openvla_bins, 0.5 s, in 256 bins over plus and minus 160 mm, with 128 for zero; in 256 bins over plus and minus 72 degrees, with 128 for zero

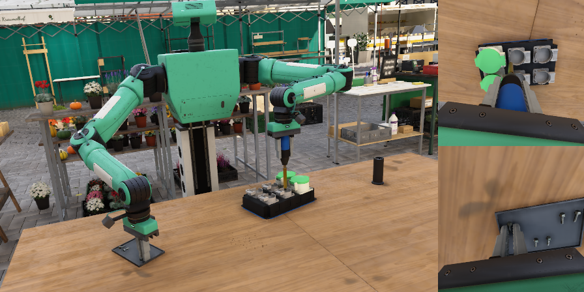R -221 324 1090, 7 96 27, -74 -13 66, 9. L 240 29 1343, 8 96 26, -94 16 -29, 36. Base. Camera 600, -7 -96 -27

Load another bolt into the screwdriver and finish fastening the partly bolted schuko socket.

128 128 128 128 128 128 1 129 128 128 128 128 128 0 128 128 128
